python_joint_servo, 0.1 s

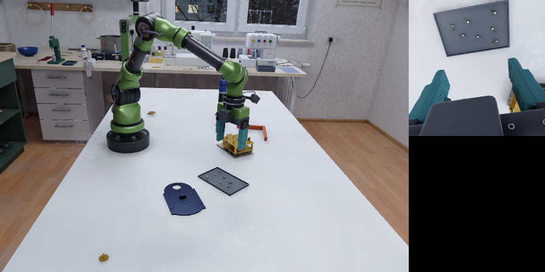R joints 53 30 25 90 -34 75 92, 375 -261 142, 0 0 -100, -67 74 0, 80. Camera 222 -1189 571, 7 91 -41, 100 -5 4
arm.servo_j([0.932, 0.518, 0.440, 1.563, -0.596, 1.311, 1.602])
arm.gripper.move(0.080)

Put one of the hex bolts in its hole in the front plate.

arm.servo_j([0.929, 0.528, 0.418, 1.585, -0.578, 1.268, 1.482])
arm.gripper.move(0.061)
